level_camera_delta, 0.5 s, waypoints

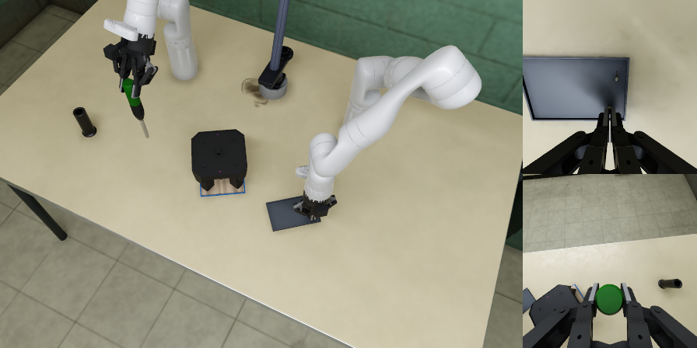R -328 864 787, -28 85 -46, -84 1 54, 31. L 157 1190 590, 0 100 0, 98 0 22, 2. Camera 1987, 0 85 52, 100 -1 0

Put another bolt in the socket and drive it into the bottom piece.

R607445450500508500469 L470454507525472535498
